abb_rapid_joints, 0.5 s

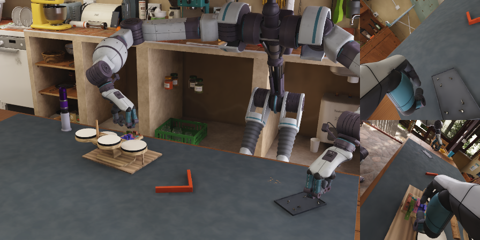R joints 104 76 -89 93 122 -62 -74, 644 -456 865, 0 0 -100, 21 98 0, 11, tips 24 36 133, 26 80 135, 9 54 93. L joints 71 58 -47 96 66 -56 3, 781 362 830, 0 0 -100, -91 42 0, 0, tips 24 -44 134, 27 -72 136, 9 -54 93. Torso joints 423. Base. Camera 2017 472 1547, -84 -41 -37, -44 90 0
T_ROB_R: MoveAbsJ [103.9,76.2,-88.9,93.2,122.0,-62.3,-73.7], vmax, fine, tool0;
T_ROB_R: g_MoveTo 10.9;
T_ROB_R: Set_thumb [23.8,36.1,133.1];
T_ROB_R: Set_index [25.9,80.4,135.1];
T_ROB_R: Set_middle [8.5,54.4,92.8];
T_ROB_L: MoveAbsJ [71.4,58.5,-46.6,95.7,66.0,-56.0,3.0], vmax, fine, tool0;
T_ROB_L: g_MoveTo 0.0;
T_ROB_L: Set_thumb [24.5,-44.2,133.8];
T_ROB_L: Set_index [26.8,-72.2,135.7];
T_ROB_L: Set_middle [8.6,-54.3,92.6];
Set_torso [423.4];
Set_base [0.0,0.0,0.0];

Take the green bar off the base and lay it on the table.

T_ROB_R: MoveAbsJ [101.5,77.0,-89.2,94.8,121.7,-59.7,-74.5], vmax, fine, tool0;
T_ROB_R: g_MoveTo 11.1;
T_ROB_R: Set_thumb [23.6,36.4,133.3];
T_ROB_R: Set_index [25.6,80.5,135.1];
T_ROB_R: Set_middle [8.5,53.9,92.7];
T_ROB_L: Set_thumb [24.4,-44.3,133.8];
T_ROB_L: Set_middle [8.5,-54.4,92.6];
Set_base [-0.2,0.0,0.0];
